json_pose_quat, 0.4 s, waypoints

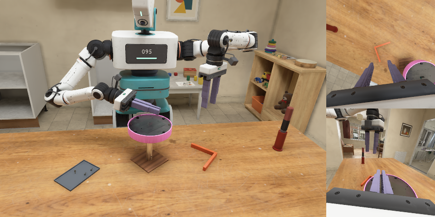R 422 15 231, 42 89 -19, 90 -43 -2, 6. L 440 230 268, 0 0 -100, 59 -81 0, 52. Base. Camera 1258 -123 655, -88 17 -44, 17 98 4
{"right": {"position": [0.422, 0.015, 0.231], "rotation": [0.346, -0.656, -0.407, -0.533], "gripper": 0.006}, "left": {"position": [0.440, 0.230, 0.268], "rotation": [0.000, -0.951, -0.308, -0.001], "gripper": 0.052}, "base": [0.000, 0.000, 0.000]}

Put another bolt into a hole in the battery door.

{"right": {"position": [0.423, 0.018, 0.211], "rotation": [0.339, -0.644, -0.417, -0.544], "gripper": 0.000}, "left": {"rotation": [0.000, -0.951, -0.308, 0.001]}}
